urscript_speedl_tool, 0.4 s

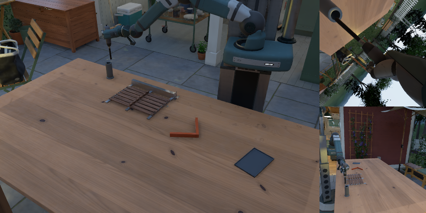R -333 605 1714, -48 9 87, -87 9 -49, 0, tips 35 63 103, 20 38 68, 6 35 69. Base. Camera 880, -1 55 83, 100 1 0

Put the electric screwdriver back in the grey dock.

speedl(in_tool([0.017, 0.031, 0.004, -0.02, -0.01, 0.00]), a=5)
rq_move(255)
set_thumb([0.000, 0.000, 0.000])
set_index([0.000, 0.000, 0.000])
set_middle([0.000, 0.000, 0.000])
set_base([0.000, 0.000, 0.000])
